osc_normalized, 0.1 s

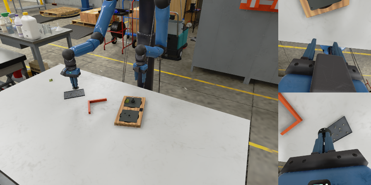R 645 -164 120, 0 -1 -100, 39 -92 0, 9. L 361 201 124, 2 0 -100, -6 -100 0, 52. Base. Camera 1395 768 791, -73 -41 -55, -49 87 1

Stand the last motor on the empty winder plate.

[0.003, 0.017, 0.001, 0.007, -0.002, -0.010, 1.00, 0.000, 0.000, 0.000, 0.000, 0.000, 0.000, -0.10, 0.000, 0.000, 0.000]
